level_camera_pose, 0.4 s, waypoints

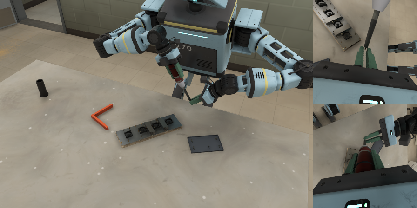R 94 678 1025, 46 86 -21, 71 -50 -50, 36. L 174 804 989, -66 69 29, 41 0 91, 8. Base. Camera 921, 0 64 77, 100 0 0
R524670506546586479571450450036 L543701497434569529541500591008 B500500500

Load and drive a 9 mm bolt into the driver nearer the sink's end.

R523669506545587479571451450027 L544701497434569529540500592011
